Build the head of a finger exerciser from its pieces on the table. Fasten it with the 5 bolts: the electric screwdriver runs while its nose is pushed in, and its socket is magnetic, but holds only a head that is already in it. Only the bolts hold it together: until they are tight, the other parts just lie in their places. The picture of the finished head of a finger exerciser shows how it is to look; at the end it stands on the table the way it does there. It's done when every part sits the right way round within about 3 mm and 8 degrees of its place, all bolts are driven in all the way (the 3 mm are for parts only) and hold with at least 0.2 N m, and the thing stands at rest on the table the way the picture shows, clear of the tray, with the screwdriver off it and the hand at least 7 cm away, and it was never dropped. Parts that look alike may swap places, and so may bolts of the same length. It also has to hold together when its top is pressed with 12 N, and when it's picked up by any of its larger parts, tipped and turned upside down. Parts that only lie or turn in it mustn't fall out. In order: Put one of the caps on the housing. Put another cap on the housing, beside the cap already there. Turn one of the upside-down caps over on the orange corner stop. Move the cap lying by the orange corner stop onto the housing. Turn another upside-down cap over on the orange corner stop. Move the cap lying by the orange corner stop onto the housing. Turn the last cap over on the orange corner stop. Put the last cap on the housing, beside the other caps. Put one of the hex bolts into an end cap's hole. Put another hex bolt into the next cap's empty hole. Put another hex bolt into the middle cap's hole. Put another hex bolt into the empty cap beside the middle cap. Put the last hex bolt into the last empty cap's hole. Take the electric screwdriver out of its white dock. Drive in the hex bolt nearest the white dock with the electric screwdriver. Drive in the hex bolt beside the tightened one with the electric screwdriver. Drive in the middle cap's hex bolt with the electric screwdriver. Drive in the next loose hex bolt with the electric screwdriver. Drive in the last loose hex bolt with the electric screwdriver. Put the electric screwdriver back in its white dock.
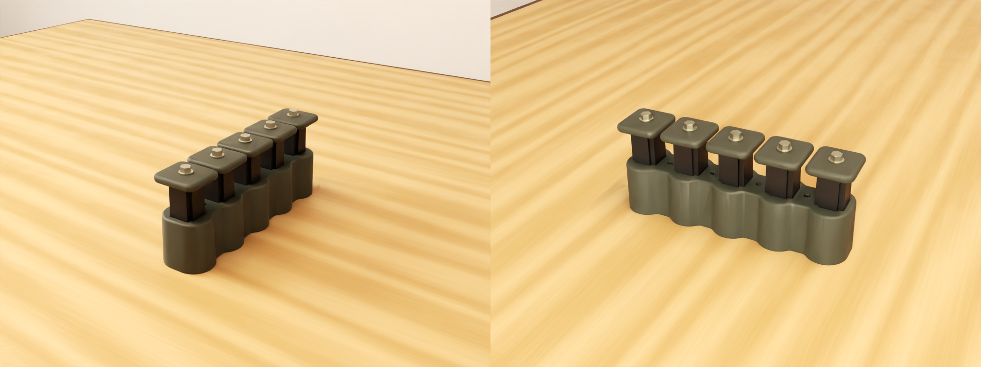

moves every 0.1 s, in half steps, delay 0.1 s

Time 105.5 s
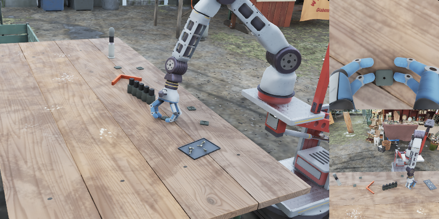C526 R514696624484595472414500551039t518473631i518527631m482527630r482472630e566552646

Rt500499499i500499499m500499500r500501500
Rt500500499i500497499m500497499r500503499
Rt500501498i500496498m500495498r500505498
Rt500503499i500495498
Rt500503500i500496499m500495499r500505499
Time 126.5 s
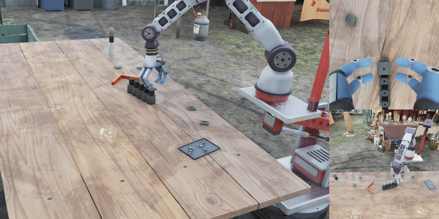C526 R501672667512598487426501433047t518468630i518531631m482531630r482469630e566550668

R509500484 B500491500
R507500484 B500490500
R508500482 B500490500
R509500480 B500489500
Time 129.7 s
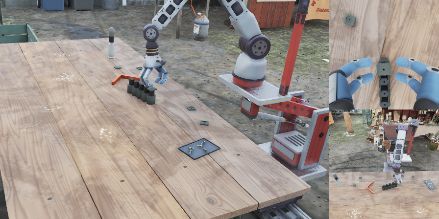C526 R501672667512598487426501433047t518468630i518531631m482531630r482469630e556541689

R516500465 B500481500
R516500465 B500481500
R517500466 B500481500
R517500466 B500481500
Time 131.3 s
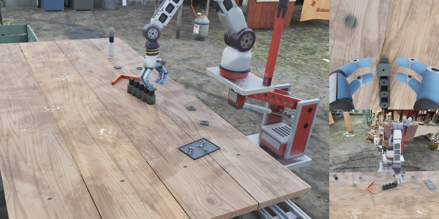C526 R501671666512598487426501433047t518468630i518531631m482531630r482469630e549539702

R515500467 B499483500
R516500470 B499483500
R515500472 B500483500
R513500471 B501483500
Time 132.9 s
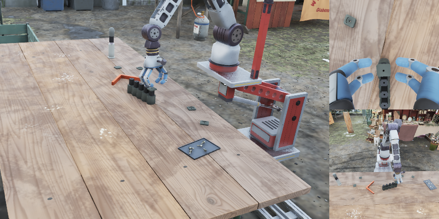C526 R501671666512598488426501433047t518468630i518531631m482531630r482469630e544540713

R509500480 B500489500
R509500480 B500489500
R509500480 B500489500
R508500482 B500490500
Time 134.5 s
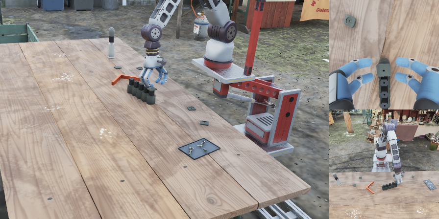C526 R501672666512598487426501433047t518468630i518531631m482531630r482469630e541541719

R502500495
B500498500
R502500496
hold
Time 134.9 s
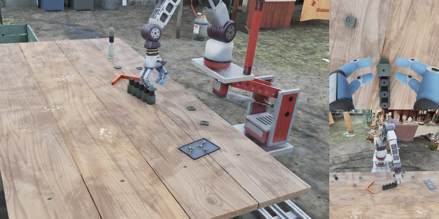C526 R501671666512598487426501433047t518468630i518531631m482531630r482469630e541542719

hold
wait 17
R499500502
R495498511
R489496524
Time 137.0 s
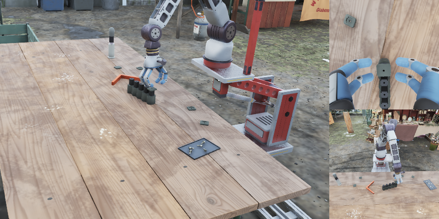C526 R501671666512598487426501433047t518468630i518531631m482531630r482469630e541542719

R478494545498502499500
R467492564
R460494583497502497500
R455498594497502497500
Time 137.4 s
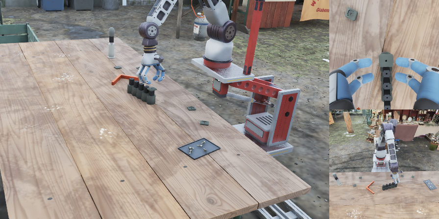C526 R497670674513598486425500434047t518468630i518531631m482531630r482469630e539540724

R454504602497504497500
R454504602
R453504599498502499500
R456504598498504499500
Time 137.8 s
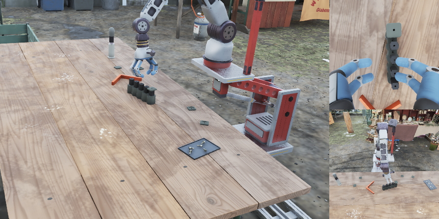C526 R488671694515598484424501435047t518468630i518531631m482531630r482469630e533539735

R457508601498504499500
R458510602499504497500
R458512604499502497500
R456512603499502497500
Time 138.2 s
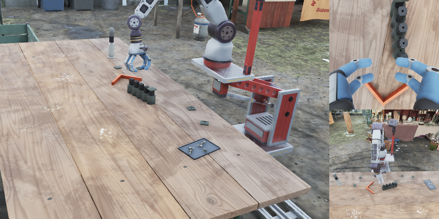C526 R479672714515597482422500437047t518468630i518531631m482531630r482469630e528539746

R452514601496502498500
R449514598496504498500
R451518599
R451522599499502497500
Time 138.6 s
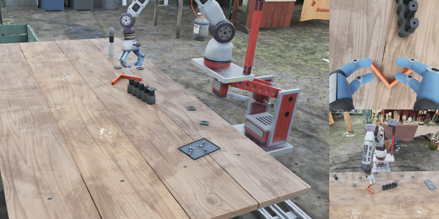C526 R469675735517596479421500438047t518468630i518531631m482531630r482469630e520543757

R450526600499502497500
R450528600498504499500
R455526600498504499500
R457526599498504499500
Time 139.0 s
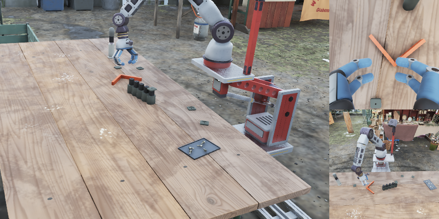C526 R457680758518596476420500440047t518468630i518531631m482531630r482469630e510552772

R460526598498502499500
R461528596498502499500
R464530589498502499500
R469530574498502499500
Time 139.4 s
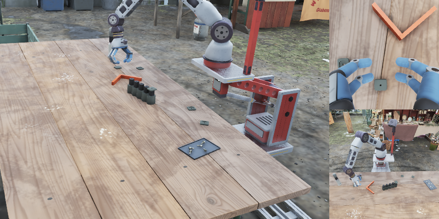C526 R450685775518595475419500442047t518468630i518531631m482531630r482469630e506559781

R477524551498502499500
R483516532
R493508516
hold
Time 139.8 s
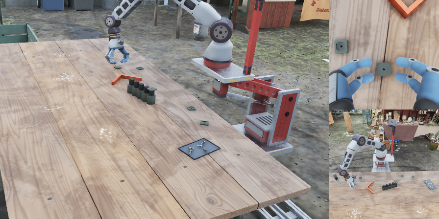C526 R445689787519594473418500443047t518468630i518531631m482531630r482469630e502567788

hold
hold
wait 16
R501502498
R502504496
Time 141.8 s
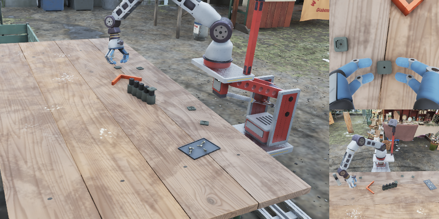C526 R445690787519595473418500443047t518468630i518531631m482531630r482469630e502568788

R505508494
R507512490
R508518488501498498500
R508520488
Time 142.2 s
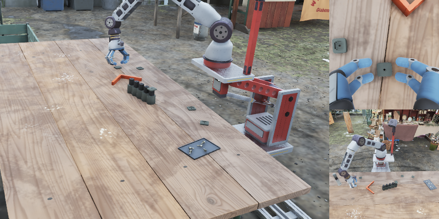C526 R446692786519595473418500442047t518468630i518531631m482531630r482469630e501568787

R507520490500498500500
R506516492
R504512495
R503508499
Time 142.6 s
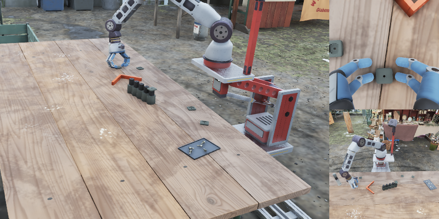C526 R447696784519594474419500441047t518468630i518531631m482531630r482469630e500570787

Rt500503500i500496500m500496500r500504500
Rt500504500i500495500m500495500r500505500
Ri500495500
R500502500t500505500i500495500m500495500r500505500
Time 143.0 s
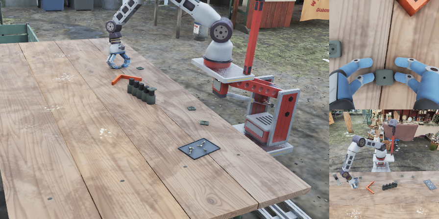C526 R447696784519595474419500441042t518471630i518529631m482529630r482471630e500570787

hold
hold
Rt500499500i500498499m500499500
Rt500500499i500496498m500496499r500504499
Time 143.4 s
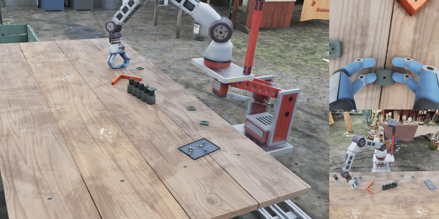C526 R447696784519595474419500441033t518475630i518524631m482526630r482475630e500570787

Ri500496498r500505499
Rt500503499i500495498m500494498r500506498
hold
Ri500498500
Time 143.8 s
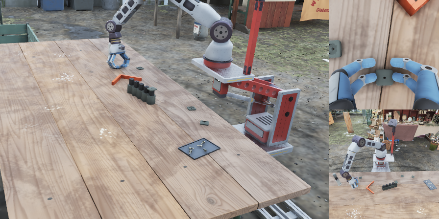C526 R447696784519595474419500441027t518476629i518520628m482525630r482475630e500570787

Rm500495499r500505499
R500498500m500494499r500506499
R500492500
R500486500r500506498
R500480500
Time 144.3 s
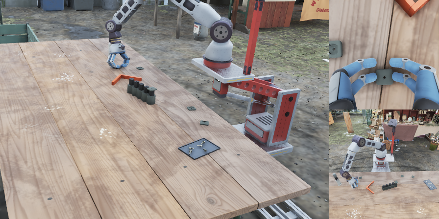C526 R447695784519594474419500441025t518478629i518518629m482525631r482476631e500569787

R500476500
R500476500
R500482500
R500490500
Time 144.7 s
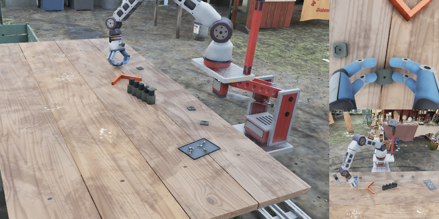C526 R447691784519595474419500441025t518478629i518518629m482525631r482476631e502567786

hold
hold
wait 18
R500498496500496500500
R499494488502490501500
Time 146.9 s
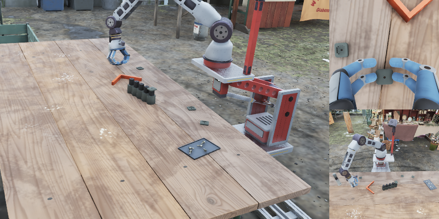C526 R447690784519594474419500441025t518478629i518518629m482525631r482476631e502566786

R501488474501482503500
R501482459502470505500
R503476444501458507500
R504472432501450507500
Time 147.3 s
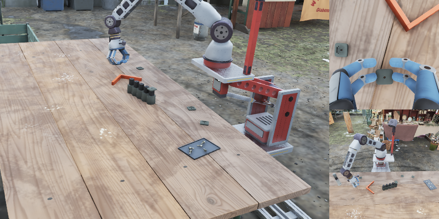C526 R447687778521595478430499429025t518478629i518518629m482525631r482476631e503564782

R507472426501446507500
R508478424503444508500
R511482426501444507500
R516482426502444505500
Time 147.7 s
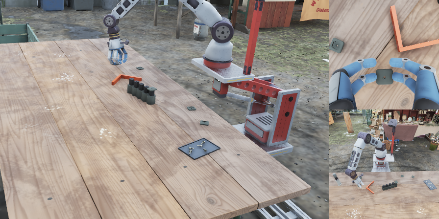C526 R449682763522597488462497408025t518478629i518518629m482525631r482476631e505559771

R518482427502444505500
R517482424502444505500
R518484425500444504500
R518486425500442504500
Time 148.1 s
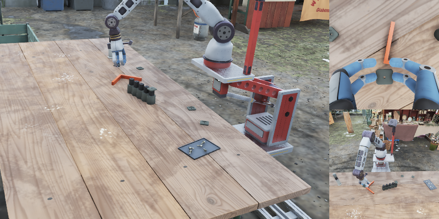C526 R453679748521598498501497400025t518478629i518518629m482525631r482476631e509555759

R520484430500444504500
R523486434501444503500
R524484436501444503500
R525486435501444503500
